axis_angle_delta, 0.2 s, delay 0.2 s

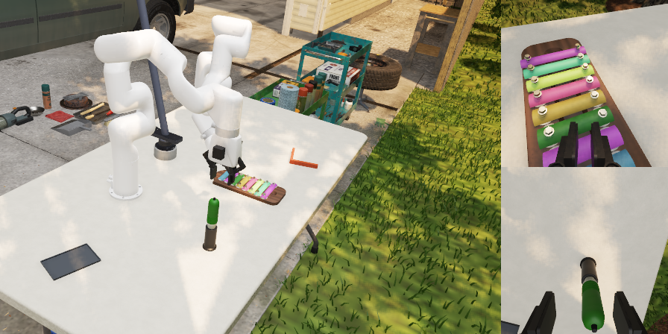R 474 -344 244, 2 -3 -100, 100 4 1, 57. L 330 0 63, 78 -25 -57, -31 -95 0, 13. Camera 1058 -1475 1010, -35 80 -49, 88 46 12

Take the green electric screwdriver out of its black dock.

right position: 1.7 -6.7 1.4; rotation: 0.96 0.29 -0.01 1.6; gripper: 6.1
left position: 0.1 0.1 -0.5; rotation: -0.99 0.12 0.00 0.5; gripper: 0.7
